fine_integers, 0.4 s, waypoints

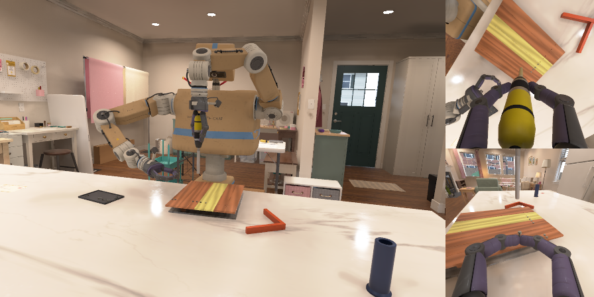R 379 -60 92, 27 94 -22, 96 -28 -1, 0, tips 0 -7 129, 0 6 130. L 399 43 261, -3 0 -100, 71 71 -2, 25, tips 0 21 145, 0 -20 146. Base. Camera 1320 360 378, -96 -24 -16, -24 97 4
37867,-6012,9153,-15981,-11909,-12757,0,0,-734,12917,0,588,12960,39870,4317,26125,-11933,-28745,134,2477,0,2114,14519,0,-2023,14639,0,0,0

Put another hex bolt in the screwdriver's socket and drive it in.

39185,387,8661,-15966,-10376,-14437,0,0,-547,12896,0,203,12688,39795,4352,26137,-11931,-28745,138,970,0,-134,13545,0,1338,12978,-1,4,0
